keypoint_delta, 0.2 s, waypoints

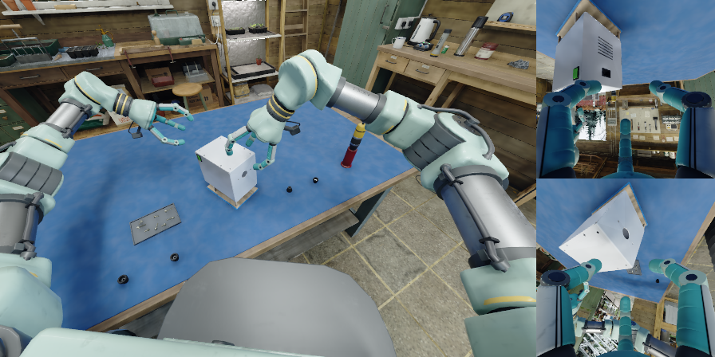R -60 326 402, -54 84 9, -13 3 -99, 76, tips 0 -46 147, 39 23 147, -40 22 147. L -287 346 555, 76 61 23, -52 36 77, 77, tips 0 46 147, 40 -24 147, -40 -24 147. Base. Head 5 47. Camera 574, 0 73 68, 100 0 0

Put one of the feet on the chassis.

R501500501500500503499501495t500500500i500500500m500500500 L501500500502499497497502504t500499500i500500500m500500500 B512487552
